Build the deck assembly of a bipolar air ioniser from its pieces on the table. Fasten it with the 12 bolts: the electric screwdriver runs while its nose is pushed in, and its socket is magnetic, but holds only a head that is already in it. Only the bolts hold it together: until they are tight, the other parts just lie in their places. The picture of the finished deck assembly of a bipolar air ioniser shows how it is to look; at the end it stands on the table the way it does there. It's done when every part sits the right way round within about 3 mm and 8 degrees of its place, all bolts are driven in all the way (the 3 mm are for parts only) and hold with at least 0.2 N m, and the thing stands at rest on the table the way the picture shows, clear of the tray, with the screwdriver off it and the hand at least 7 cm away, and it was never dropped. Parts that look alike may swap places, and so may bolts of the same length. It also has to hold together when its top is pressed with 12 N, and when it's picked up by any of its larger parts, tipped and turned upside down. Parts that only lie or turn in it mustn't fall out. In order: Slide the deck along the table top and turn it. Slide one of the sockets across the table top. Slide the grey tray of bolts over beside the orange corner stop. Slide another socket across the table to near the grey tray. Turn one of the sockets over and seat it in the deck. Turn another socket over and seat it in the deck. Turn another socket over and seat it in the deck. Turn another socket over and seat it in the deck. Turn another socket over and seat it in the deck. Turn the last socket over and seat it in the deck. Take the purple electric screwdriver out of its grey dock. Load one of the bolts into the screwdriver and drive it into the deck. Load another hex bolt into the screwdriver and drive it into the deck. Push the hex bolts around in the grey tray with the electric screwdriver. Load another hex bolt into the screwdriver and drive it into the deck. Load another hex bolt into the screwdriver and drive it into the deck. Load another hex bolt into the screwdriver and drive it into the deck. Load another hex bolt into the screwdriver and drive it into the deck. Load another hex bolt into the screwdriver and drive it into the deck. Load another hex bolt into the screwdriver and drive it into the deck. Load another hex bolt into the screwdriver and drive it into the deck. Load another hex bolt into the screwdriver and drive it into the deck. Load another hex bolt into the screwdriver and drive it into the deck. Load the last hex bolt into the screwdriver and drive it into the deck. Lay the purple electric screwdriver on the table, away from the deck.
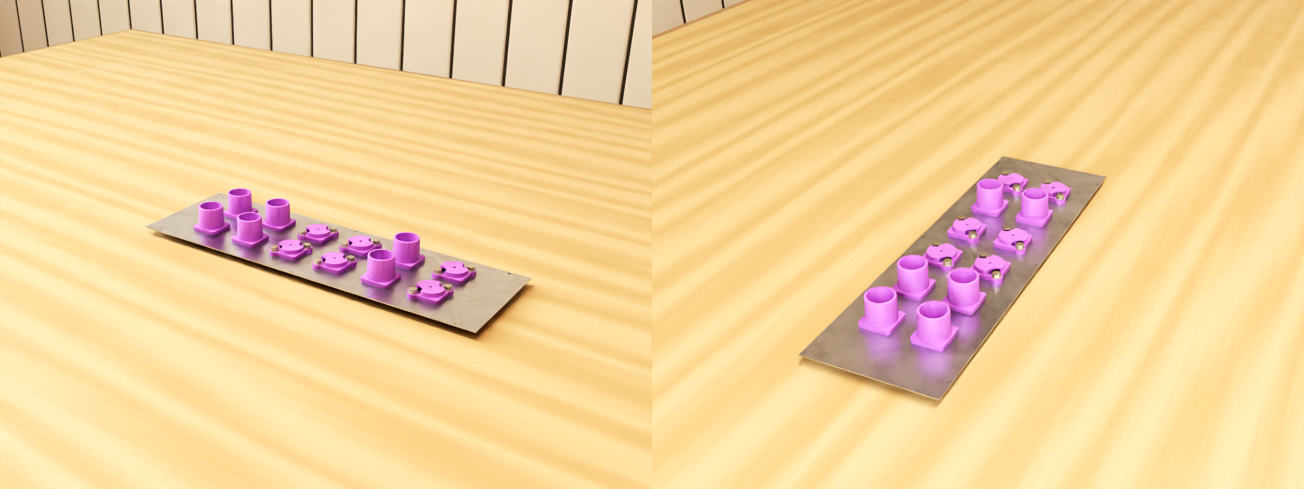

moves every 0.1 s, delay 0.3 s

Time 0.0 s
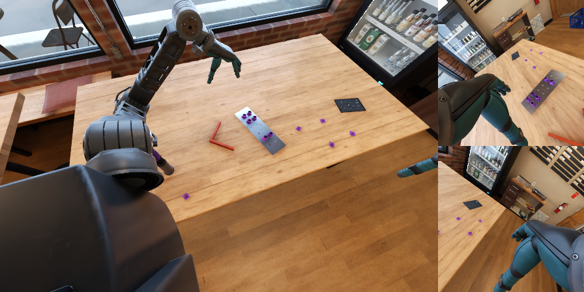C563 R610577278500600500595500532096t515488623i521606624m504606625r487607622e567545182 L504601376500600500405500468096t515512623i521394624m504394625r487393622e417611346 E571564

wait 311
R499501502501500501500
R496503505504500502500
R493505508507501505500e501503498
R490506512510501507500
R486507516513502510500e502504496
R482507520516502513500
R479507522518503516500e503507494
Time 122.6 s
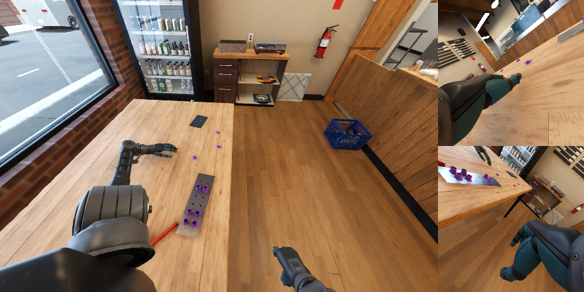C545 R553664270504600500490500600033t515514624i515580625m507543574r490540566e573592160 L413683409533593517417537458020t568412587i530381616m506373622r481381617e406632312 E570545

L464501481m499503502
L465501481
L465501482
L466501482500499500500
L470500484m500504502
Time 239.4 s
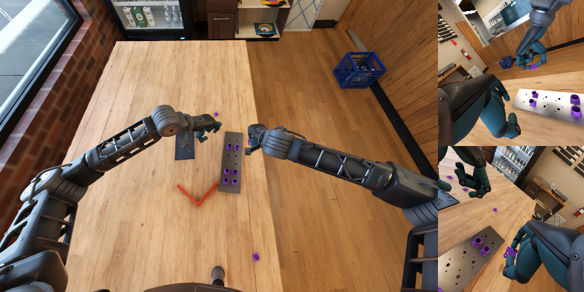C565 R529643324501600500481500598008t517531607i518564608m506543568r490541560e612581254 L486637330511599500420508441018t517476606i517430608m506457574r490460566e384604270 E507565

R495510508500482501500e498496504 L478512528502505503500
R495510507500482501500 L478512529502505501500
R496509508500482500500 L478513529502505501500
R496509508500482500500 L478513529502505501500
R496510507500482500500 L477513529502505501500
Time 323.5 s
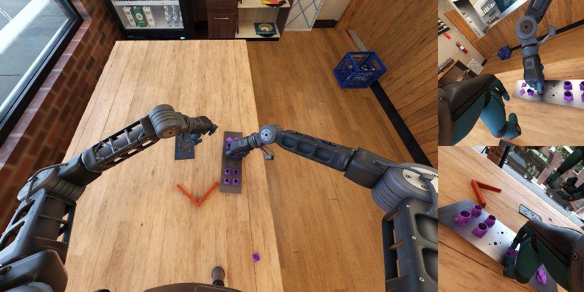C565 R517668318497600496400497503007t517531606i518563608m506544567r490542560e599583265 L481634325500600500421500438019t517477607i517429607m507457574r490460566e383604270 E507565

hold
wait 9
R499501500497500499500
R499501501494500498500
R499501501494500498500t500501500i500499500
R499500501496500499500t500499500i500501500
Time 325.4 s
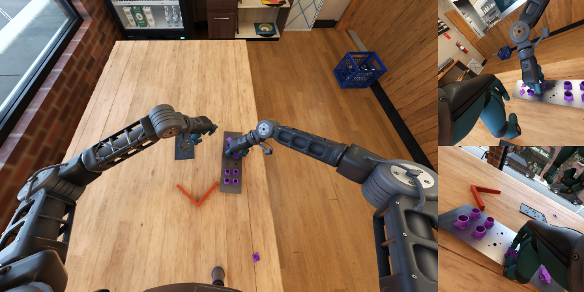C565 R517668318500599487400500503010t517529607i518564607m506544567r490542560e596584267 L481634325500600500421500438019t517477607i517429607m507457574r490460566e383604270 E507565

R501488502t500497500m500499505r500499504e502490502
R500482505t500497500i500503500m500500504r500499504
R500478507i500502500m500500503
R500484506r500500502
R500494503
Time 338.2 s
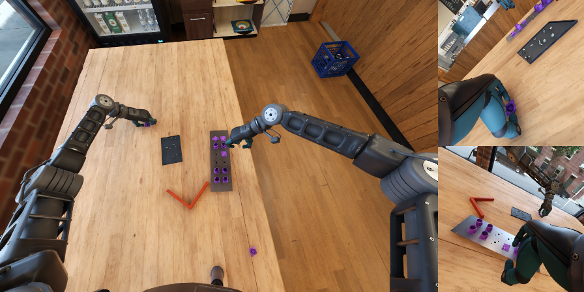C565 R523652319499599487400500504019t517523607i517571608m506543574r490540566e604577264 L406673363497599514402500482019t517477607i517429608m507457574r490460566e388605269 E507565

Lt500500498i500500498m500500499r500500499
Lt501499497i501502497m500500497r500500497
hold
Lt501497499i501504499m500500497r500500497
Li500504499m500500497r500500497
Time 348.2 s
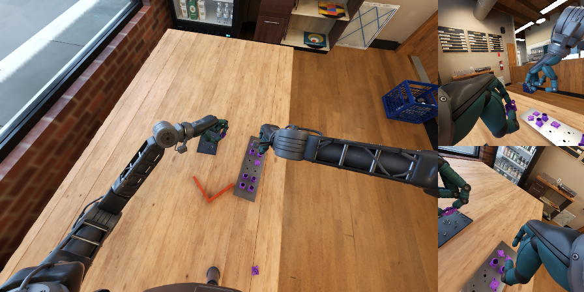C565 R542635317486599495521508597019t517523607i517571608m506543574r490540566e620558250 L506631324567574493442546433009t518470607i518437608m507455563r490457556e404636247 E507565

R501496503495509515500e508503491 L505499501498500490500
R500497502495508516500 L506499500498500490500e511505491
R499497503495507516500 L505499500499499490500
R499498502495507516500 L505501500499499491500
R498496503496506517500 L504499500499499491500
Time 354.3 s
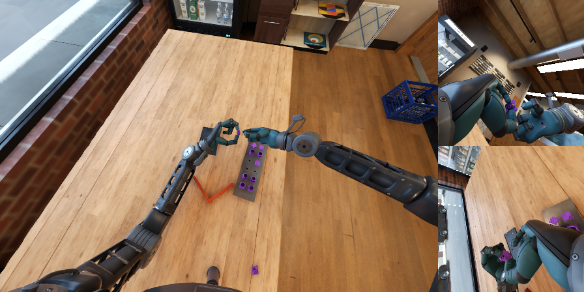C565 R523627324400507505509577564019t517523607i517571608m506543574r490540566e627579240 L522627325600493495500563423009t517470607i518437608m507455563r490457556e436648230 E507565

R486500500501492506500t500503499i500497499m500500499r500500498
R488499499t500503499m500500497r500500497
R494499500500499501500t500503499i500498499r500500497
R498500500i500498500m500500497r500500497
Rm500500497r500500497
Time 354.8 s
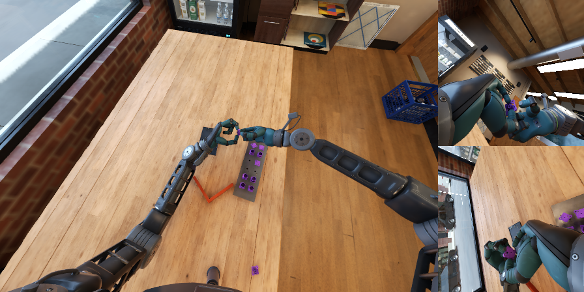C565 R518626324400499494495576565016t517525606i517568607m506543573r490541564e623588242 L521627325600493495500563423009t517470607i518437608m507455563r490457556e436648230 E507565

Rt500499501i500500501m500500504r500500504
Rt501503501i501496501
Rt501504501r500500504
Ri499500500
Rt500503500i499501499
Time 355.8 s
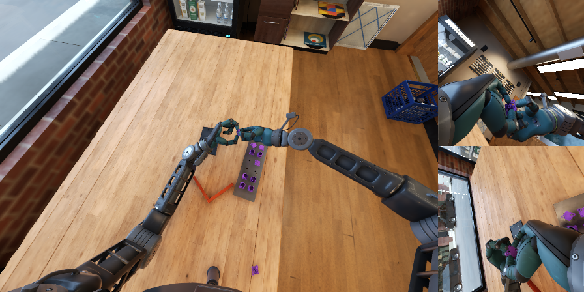C565 R518626324400499493495576564010t517529606i517565608m506543573r490540565e623588242 L522627325600493495500564423009t518470607i518437608m507455563r490457556e436648230 E507565

Rm500500497
Rm500500497r500501498
hold
Rr500501499
hold
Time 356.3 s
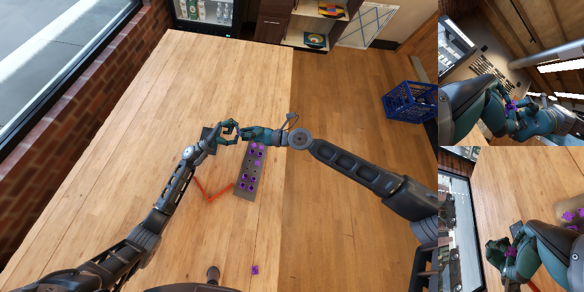C565 R518626324400499493495576564008t518530606i518564608m507544568r490541561e623588242 L521627325600493495500564423009t518470606i518437608m507455563r490457556e436648230 E507565

Lt500496498i501503499
Lt500498499i500502499
Lt500501500i500499500
Lt500503500i500497500
Lt499505501i499495500
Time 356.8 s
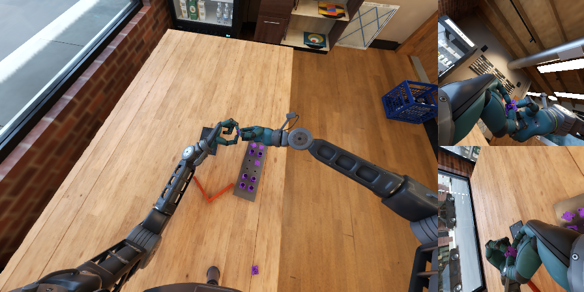C565 R518626324400499493495576564008t518530606i518564608m507543567r490542560e623588242 L521627325600493495500563423009t518470606i518437608m507455563r490457556e436648230 E507565

Lt499506500i499494500m500501504r500501503
Lt499503500i499496500m500502507r500502506
Li500499500m500502507r500502506
Lm500500506r500501506
Lm500499504r500500504
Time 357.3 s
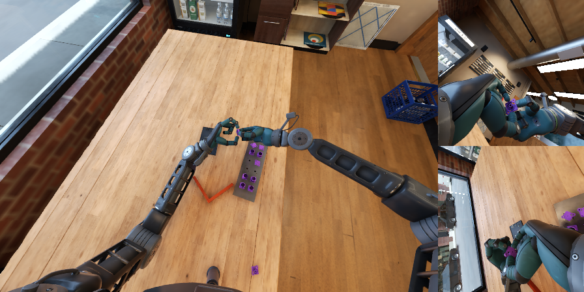C565 R517626324400499493495576564008t518530606i518563608m507543567r490542560e623588242 L522627325600493495500563423018t517476607i517430608m507456567r490459559e436648230 E507565

R501500500 Lm500499503r500500503
R510501501501500499500 L494500500
R522502502502499496500 L487501501
R523502501503498491500i501497498 L483502501500500503500
R516501500504497486500e505478501 L483502501501500506500
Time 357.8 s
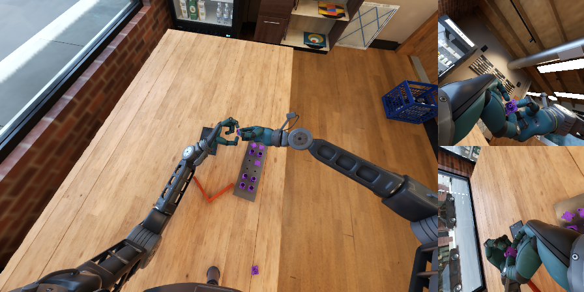C565 R519626324400499493495576565008t518530606i518563608m507543567r490542560e624588241 L521627325600493495500564423017t517476607i517431608m507456574r490460566e435648229 E507565

R509500499505496484500 L485501501502501508500
R506500499506495483500i500497499 L489501500501501510500
R505502498506495482500 L493500499501501510500e472496509
R505501497506495482500 L495500499502501510500
R505501497506496482500t500501500i501496499 L496500500502501511500
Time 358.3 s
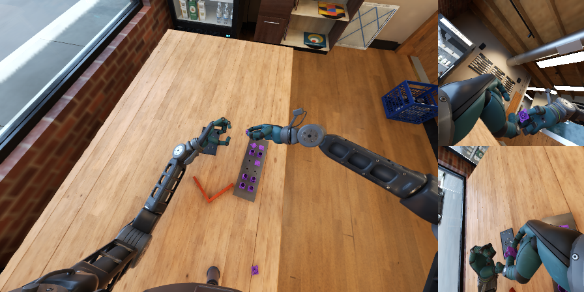C565 R530632325404524488509570571008t518530606i518563608m507543567r490542560e628583242 L515632327600505494492564424017t517476607i517431608m507456574r490460566e427651232 E507565

R504501497506496483500 L496500500501501511500
R504501498505495483500e496483507 L495500500501501511500
R503501497505495482500 L495501499501501511500e475488512
R503501498506496482500e494485508 L496500499502501510500
R503503497506496483500 L496501500502501510500e474489515
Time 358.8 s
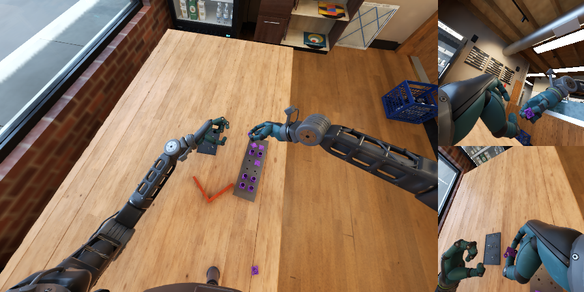C565 R531630322418556485524556579008t518530607i518563608m507543567r490542560e625570244 L510629325597525493478563426017t517476607i517431608m507456574r490460566e411642236 E507565

R503501497506495483500e493486509 L496500499502501511500
R503504496505495482500t500502499 L496501500501501511500e474486518
R502499497506495483500e491485509 L496498500501501510500
R503505496505495483500 L497502499501501511500e478484517
R503501497506494483500 L496498499502501511500
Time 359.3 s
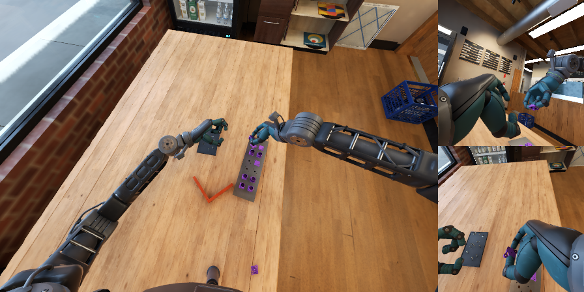C565 R535636322442581487533538587008t518530607i518562608m507543567r490542560e624568249 L510634326590544492464560429017t517476607i517431608m507456574r490460566e401638246 E507565

R502504496506493484500 L496500499502501511500
R503507495506492484500i500497499 L496502499501501510500
R503506496506491485500 L496501499501501510500
R502507496506489486500 L497501499501501511500
R502507497506488486500 L497500499501501511500
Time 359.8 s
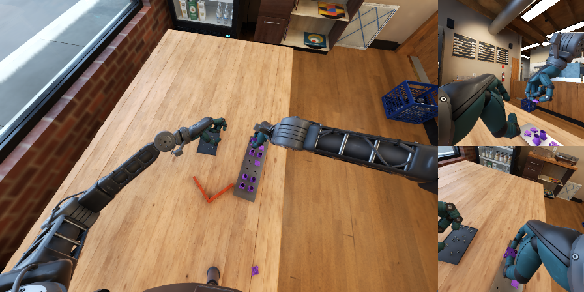C565 R536635318471595491530518594008t518530607i518562608m507543567r490542560e617558253 L505631324579561492452554431017t517476607i517431608m507456574r490460566e389624252 E507565

R502509496506487488500 L497500499502501511500
R501510496505485491500 L496501499502501511500
R501511496503483494500 L497501500501501510500
R500512496502483496500 L497501500501501510500
R501512497501482498500 L497501500501501511500
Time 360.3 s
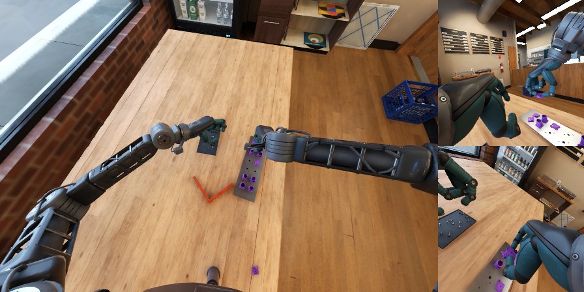C565 R538639316496600498509502600008t518530607i518563608m507543567r490542560e615557255 L503632324565576493441545433017t517476607i517431608m507456574r490460566e386617257 E507565

R500512497501481499500e506501494 L496501499502501511500
R500512498500481500500 L497501499502501511500
R500512498500482501500 L497501499501501511500
R500512498500482501500 L497501499501501511500
R500511497500481500500e505505495 L496501499501501511500
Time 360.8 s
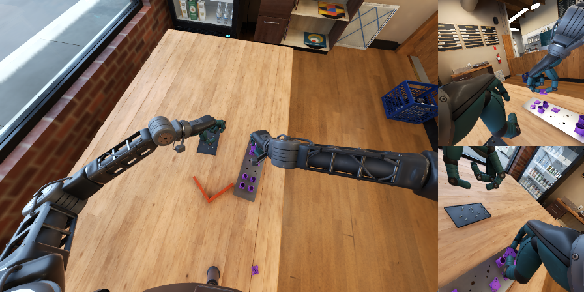C565 R540650316500600500475500597008t518530607i518563608m507543567r490542560e620562254 L502637325549587494432534435017t517476607i517431608m507456574r490460566e388617263 E507565

R500511497500481500500e504507496 L496501500502501510500
R500511498500482501500e504509496 L497502500502501510500
R500511497500482500500e502506499 L498501499501501511500e504493510
R500511497500481500500e500505501 L497501499501501511500
R499511498500481500500e499507502 L497501500502501511500e505493509
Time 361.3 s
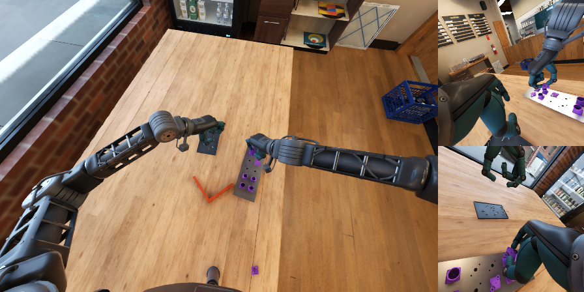C565 R538652313500600500443500582008t518530607i518563608m507543567r490542560e620562250 L497634324530595497425522437017t517476607i517431608m507456574r490460566e388611266 E507565

R499513499500481500500e500512501 L497504499501501511500
R499513497500481500500e501518500 L497503499501500511500e507499510
R499510498500481500500 L497500500502501510500t500502500i500498500
R500512497500481500500 L498502499501501509500
R499510498500482500500 L498500499501500507500t500501500
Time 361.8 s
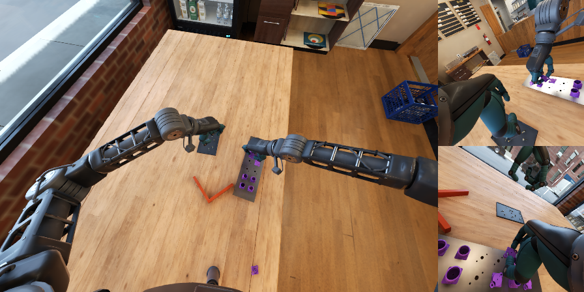C565 R540663314500600500418500558008t518530607i518563608m507543567r490542560e622571252 L497640325510599499421507439017t517476607i517431608m507456574r490460566e393611272 E507565

R500509497500487500500
hold
hold
hold
hold
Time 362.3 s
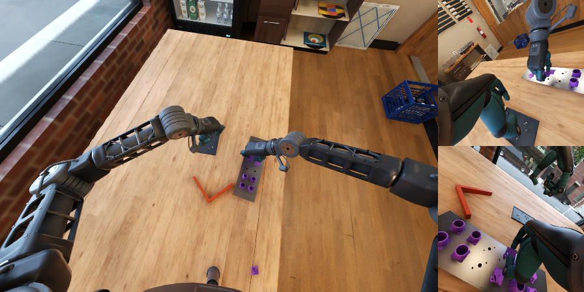C565 R537663311500600499406501535008t518530607i518563608m507543567r490542560e619574251 L494636323500600500421501439020t517477607i517429608m507456574r490460566e393607273 E507565

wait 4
Rt500502498
hold
Ri500497499
hold
hold
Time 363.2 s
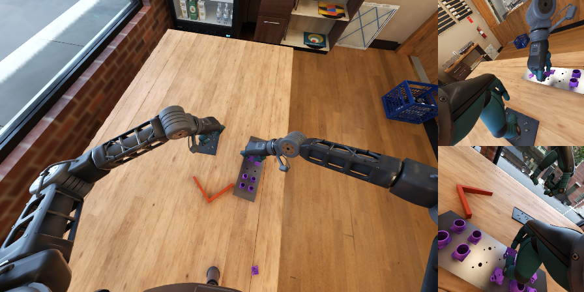C565 R537663311500600500406501535008t518530607i518563608m507543567r490542560e619573251 L494636323501600500421501439020t517477607i517429608m507456574r490460566e393607273 E507565

hold
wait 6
Rt499501499i501496498
hold
hold
hold
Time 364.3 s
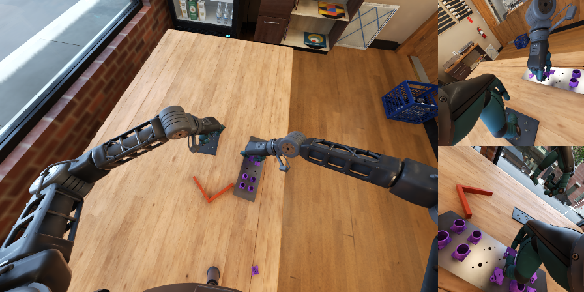C565 R537663311500600500406501535007t518531606i518563609m507543567r490542560e619573251 L494636323501600500421501439020t517477607i517429608m507456574r490460566e393607273 E507565

hold
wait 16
R500504500501500500500
R500509501502500500500
R499512500503501499500
R499512499503501499500
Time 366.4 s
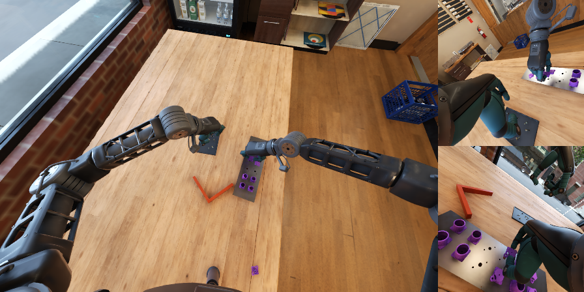C565 R537663311500600500406500535008t518530606i518563609m507543567r490542560e619574251 L494636323501600500421501439020t517477607i517429608m507456574r490460566e393607273 E507565

R499509499503501499500
hold
hold
hold
hold
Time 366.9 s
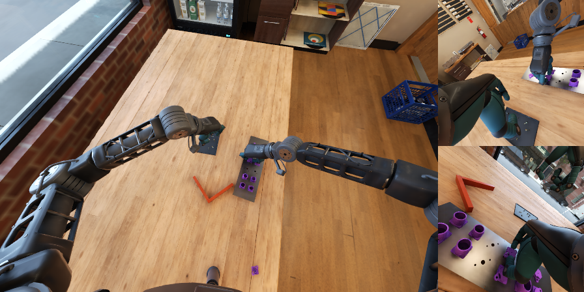C565 R537669311502600505407500536008t517530606i518563609m507543567r490542560e618575252 L494636323501600500421501439020t517477607i517429608m507456574r490460566e393607273 E507565

hold
hold
Rt500501500
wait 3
Rt500502499
hold
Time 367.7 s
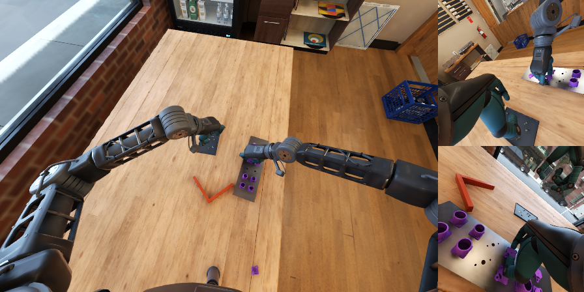C565 R537669311502600505407500536008t518530607i518562608m507543567r490542560e618575252 L494636323501600500421501439020t517477607i517429608m507456574r490460566e393607273 E507565

hold
R500501500
R500502501499500498500
R500502501499500497500
R499501500
R499501500500500499500
hold
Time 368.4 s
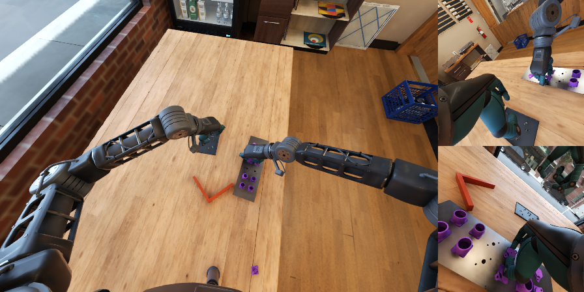C565 R537669311504600504407503536008t518530607i518562608m507543567r490542560e617574253 L494636323501600500421501439020t517477607i517429608m507456574r490460566e393607273 E507565

R500501500498500500500
R500501500496500501500
R500502500494500502500e498504502
R500502500493500503500
R500502500495500502500
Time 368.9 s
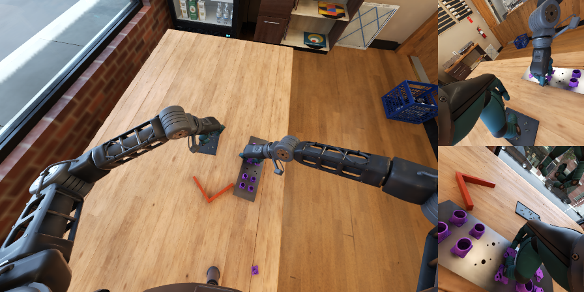C565 R537669311505600501407504536008t518530607i518562608m507543567r490542560e617575254 L494636323501600500421501439020t517477607i517429608m507456574r490460566e393607273 E507565

R500502500
R500502500499500500500 L500500500
hold
hold
hold
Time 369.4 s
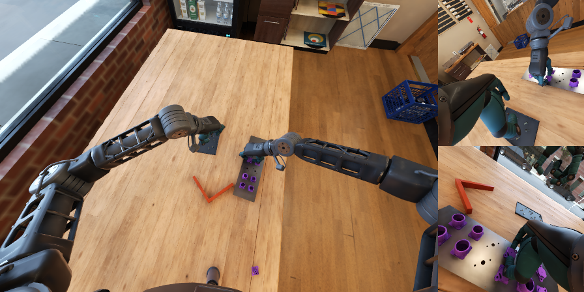C565 R537669311502600494407504536008t518530607i518562608m507543567r490542560e616576254 L494635323501600500421501439020t517477607i517429608m507456574r490460566e393606273 E507565

Ri500498499
hold
hold
hold
hold
hold
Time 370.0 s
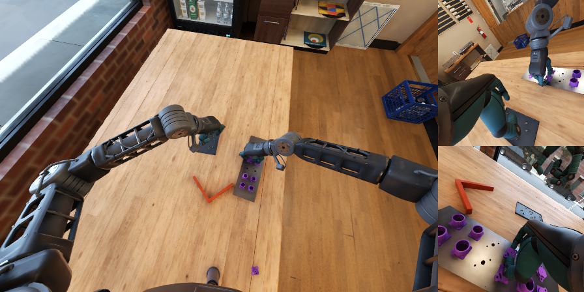C565 R537669311502600494407504536008t518530607i518562608m507543567r490542560e616576254 L494635323501600500421501439020t517477607i517429608m507456574r490460566e393606273 E507565

hold
hold
R500500500503499497500t499502498
R499498500506498494500
R499498500506498494500
hold
Rt500501499
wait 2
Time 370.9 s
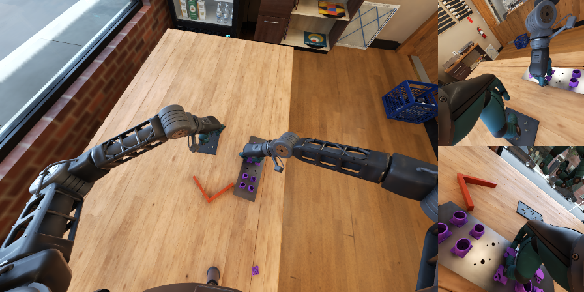C565 R537668312509600501406508534008t517531606i518563608m507543567r490542560e615572256 L494635323501600500421501439020t517477607i517429608m507456574r490460566e393606273 E507565

hold
hold
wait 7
R500500500499500501500
R500501500498501503500
R501502500498502505500
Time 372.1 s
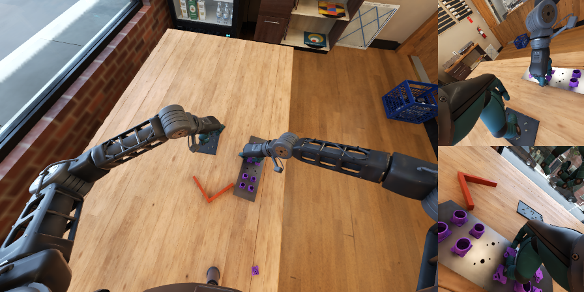C565 R537668311509600500406508534008t517531606i518563608m507543567r490542560e615572256 L494635323501600500421501439020t517477607i517429608m507456574r490460566e393606273 E507565

R501501499499502505500
R500501499499502504500
R499501499
R499501500499500501500
R500501500497500501500
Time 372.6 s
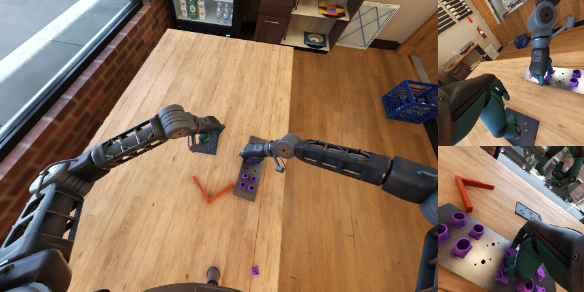C565 R537669311501600498407502537008t517530606i518563608m507543567r490542560e617575253 L494635323501600500421501439020t517477607i517429608m507456574r490460566e393606273 E507565

R500501501495500501500
R500501501494500502500
R500501501494500502500e497505502
R500501501496500502500
hold
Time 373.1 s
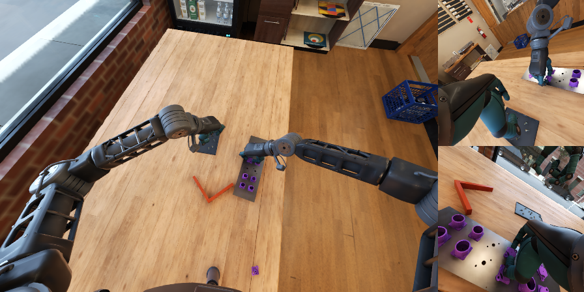C565 R537669311499600491407502537008t517530606i518563608m507543567r490542560e617578253 L494635323501600500421501439020t517477607i517429608m507456574r490460566e393606273 E507565

hold
hold
hold
hold
hold
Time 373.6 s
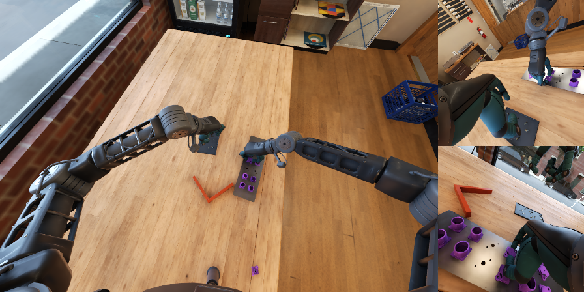C565 R537669311497599487407502537008t518530606i518563608m507543567r490542560e616579254 L494635323501600500421501439020t517477607i517429608m507456574r490460566e393606273 E507565

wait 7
R500501500499500501500
R500501501497499502500
R500501501497499503500i501498499
R500500501498499502500t499500500i500499500
Rt500498500i500502500
R500501500t499496502i499504500
Rt500496501
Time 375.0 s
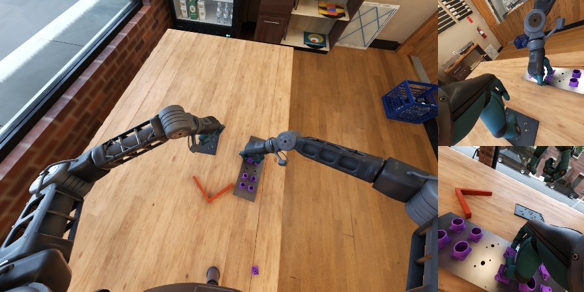C565 R537669311495598483407501536008t518531606i518563608m507543567r490542560e616581254 L494635323501600500421501439020t517477607i517429608m507456574r490460566e393606273 E507565

Rt500497500
R501497499t499494500i500503499m500500502r500499502
R501489500m500500504r500499504
R501481503t499496501i500503500m500500505r500499504e503488499
R502478506t500499500m500500504r500500503
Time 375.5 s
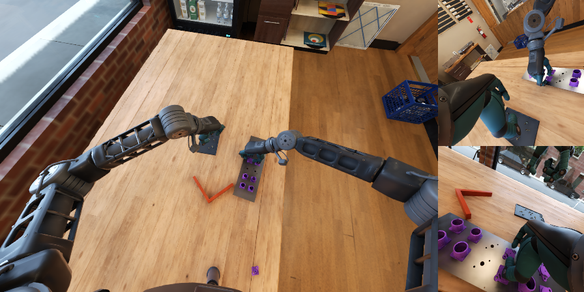C565 R537669311495598483407501536014t518526606i517568608m507543568r490541560e616581253 L494635323501600500421501439020t517477607i517429608m507456574r490460566e393606273 E507565

R502482506m500500503r500500502
R501491503r500500502
hold
hold
hold
